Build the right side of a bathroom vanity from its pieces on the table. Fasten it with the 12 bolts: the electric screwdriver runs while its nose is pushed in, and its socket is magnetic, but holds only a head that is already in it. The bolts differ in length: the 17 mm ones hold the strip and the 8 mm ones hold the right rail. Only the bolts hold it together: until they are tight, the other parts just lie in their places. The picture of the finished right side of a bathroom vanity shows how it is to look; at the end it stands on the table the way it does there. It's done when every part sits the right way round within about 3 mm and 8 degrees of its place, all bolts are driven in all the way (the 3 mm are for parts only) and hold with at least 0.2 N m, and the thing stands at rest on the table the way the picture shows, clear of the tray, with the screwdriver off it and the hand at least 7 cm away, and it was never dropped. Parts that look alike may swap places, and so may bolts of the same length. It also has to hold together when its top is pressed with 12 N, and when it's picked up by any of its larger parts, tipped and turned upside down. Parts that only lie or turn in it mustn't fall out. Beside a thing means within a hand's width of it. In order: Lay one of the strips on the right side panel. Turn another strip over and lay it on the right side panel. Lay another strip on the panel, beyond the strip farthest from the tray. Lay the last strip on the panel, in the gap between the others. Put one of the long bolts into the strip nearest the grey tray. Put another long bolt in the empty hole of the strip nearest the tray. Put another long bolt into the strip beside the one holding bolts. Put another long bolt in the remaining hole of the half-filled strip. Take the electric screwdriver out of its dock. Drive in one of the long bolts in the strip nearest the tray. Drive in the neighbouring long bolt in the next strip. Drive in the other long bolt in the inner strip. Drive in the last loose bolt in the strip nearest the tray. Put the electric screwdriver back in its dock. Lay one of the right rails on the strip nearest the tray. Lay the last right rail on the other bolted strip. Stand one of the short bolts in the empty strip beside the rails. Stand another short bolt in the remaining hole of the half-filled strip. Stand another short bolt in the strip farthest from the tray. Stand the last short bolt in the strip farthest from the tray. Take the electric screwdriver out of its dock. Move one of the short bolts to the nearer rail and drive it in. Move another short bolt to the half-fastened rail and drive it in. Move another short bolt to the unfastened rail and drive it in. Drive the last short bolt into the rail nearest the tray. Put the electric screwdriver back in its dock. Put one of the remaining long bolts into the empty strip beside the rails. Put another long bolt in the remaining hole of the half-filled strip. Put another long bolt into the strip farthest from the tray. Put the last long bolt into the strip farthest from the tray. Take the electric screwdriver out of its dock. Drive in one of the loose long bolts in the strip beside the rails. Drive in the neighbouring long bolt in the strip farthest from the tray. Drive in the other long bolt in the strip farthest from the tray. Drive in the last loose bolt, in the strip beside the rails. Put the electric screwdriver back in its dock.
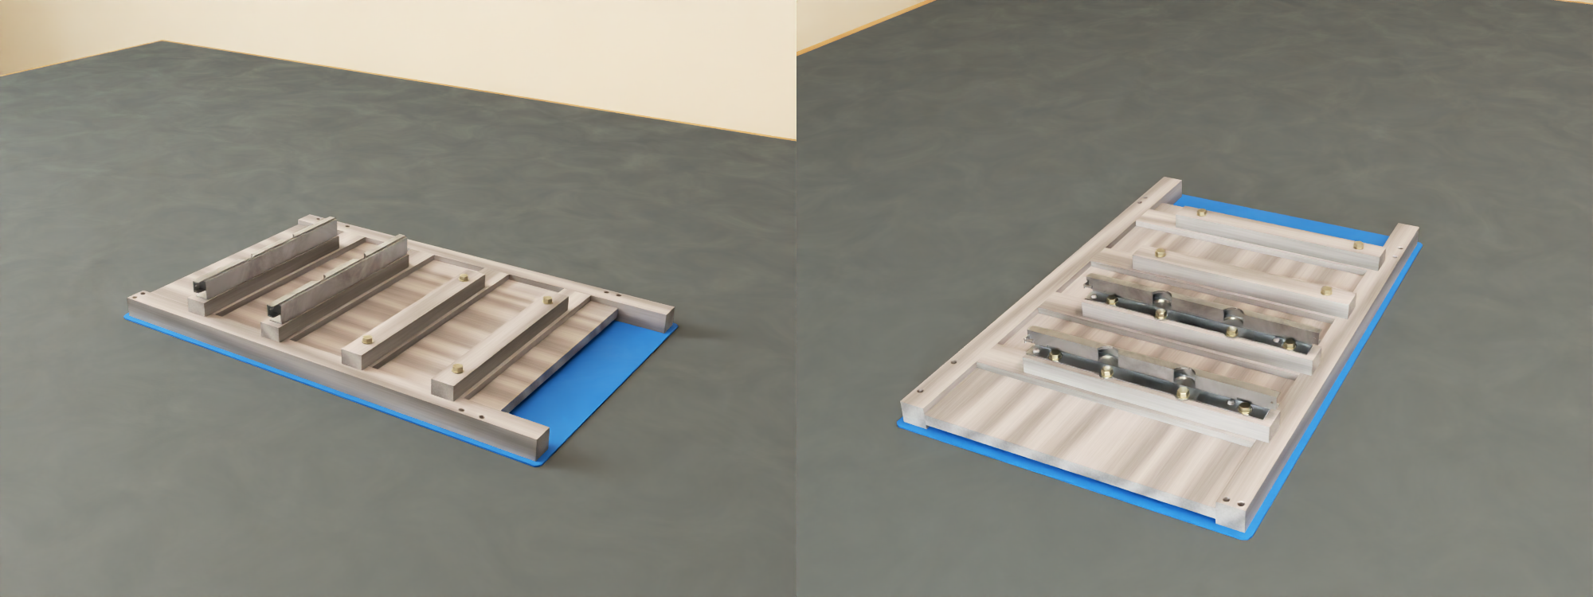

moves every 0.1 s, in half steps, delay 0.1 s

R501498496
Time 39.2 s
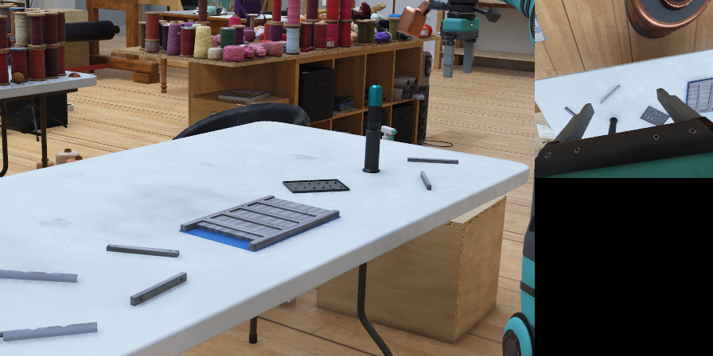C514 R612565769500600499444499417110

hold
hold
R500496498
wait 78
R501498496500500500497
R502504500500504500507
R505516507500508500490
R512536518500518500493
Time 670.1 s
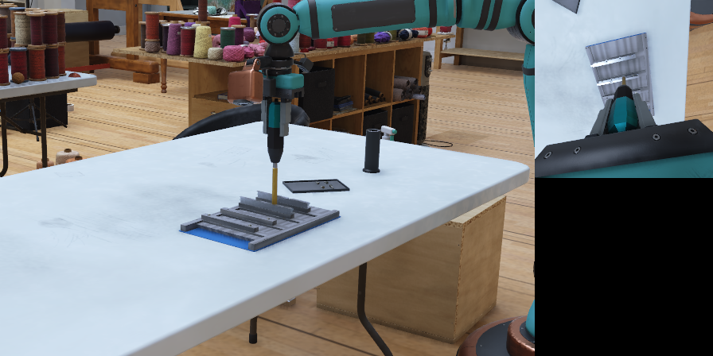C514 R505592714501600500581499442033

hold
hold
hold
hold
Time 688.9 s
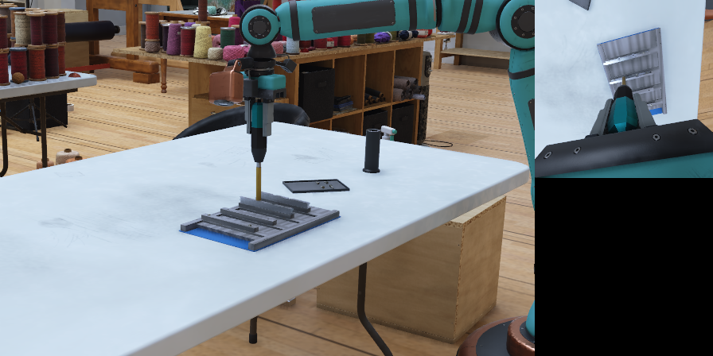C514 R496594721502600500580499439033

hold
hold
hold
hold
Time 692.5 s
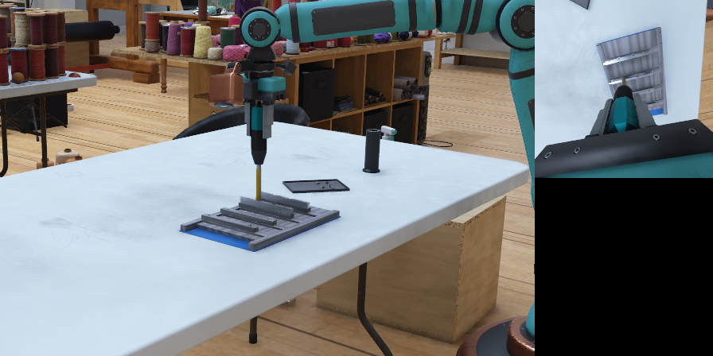C514 R496595721502600500580499439033

hold
hold
hold
hold
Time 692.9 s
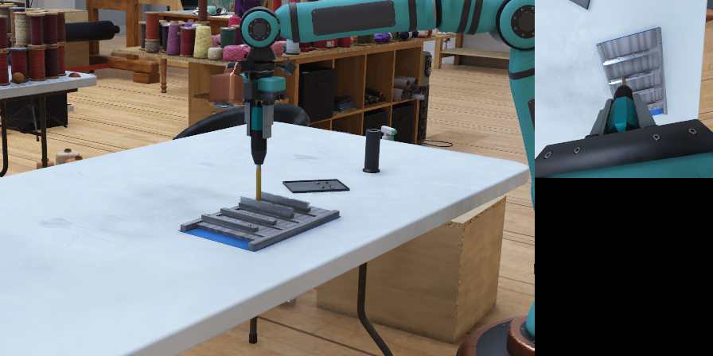C514 R496595721502600500580499439033

R502500500
R502496500
R502494500
R502494500
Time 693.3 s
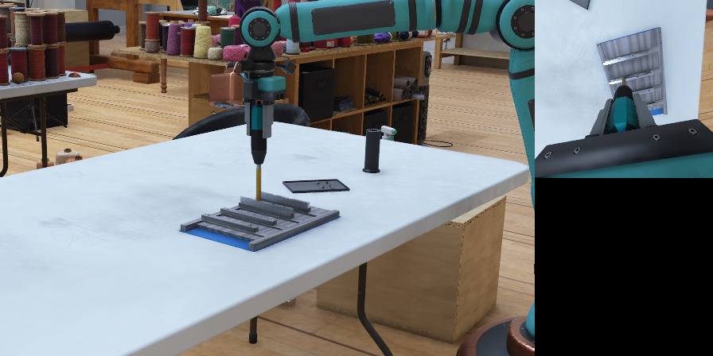C514 R496595721502600500580499439033

hold
hold
hold
hold
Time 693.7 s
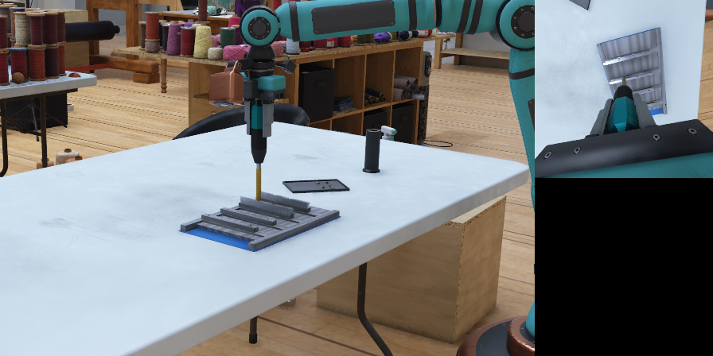C514 R496595721502600500580499439033

hold
hold
hold
hold
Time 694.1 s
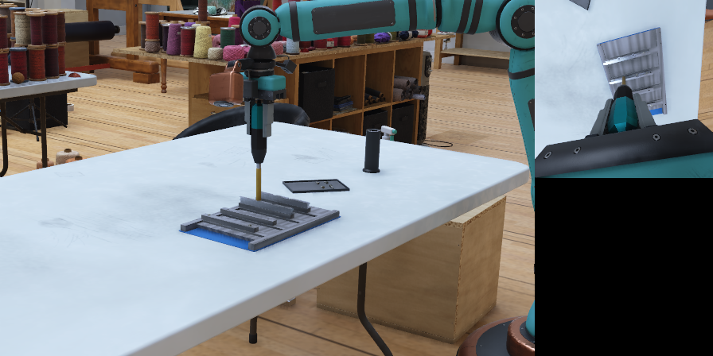C514 R496595721502600500580499439033

hold
hold
hold
hold
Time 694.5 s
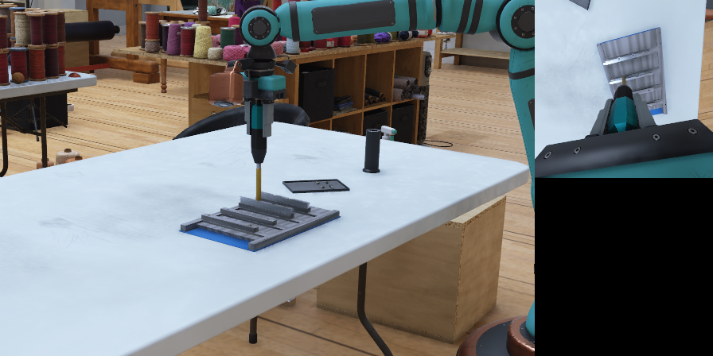C514 R496595721502600500580499439033

hold
R502498500500498502500
R502496500500494502500
R502494500500492502500
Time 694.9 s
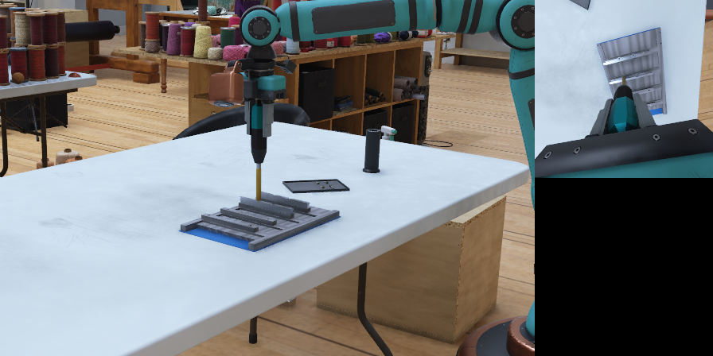C514 R496594721502600500580499440033

R504490501
R504486501
R504480501
hold
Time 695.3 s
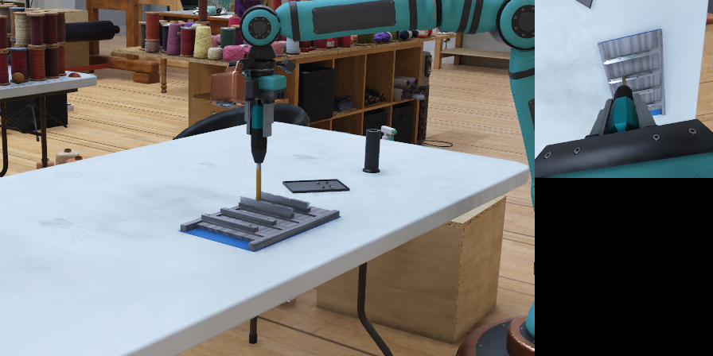C514 R496594721501600500582499442033

R502484500
hold
hold
hold
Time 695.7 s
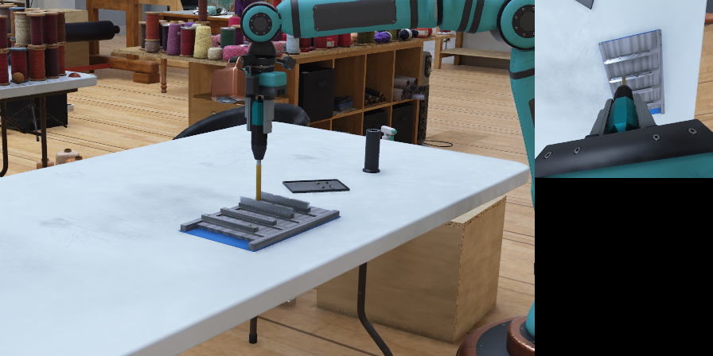C514 R496592721501600500582499442033

hold
hold
hold
hold
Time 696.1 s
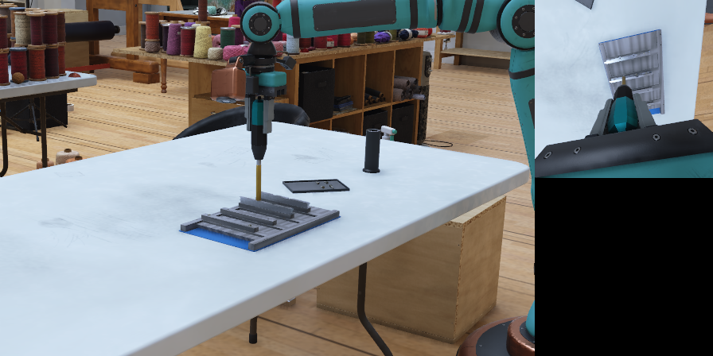C514 R496592721501600500582499442034

hold
hold
hold
hold
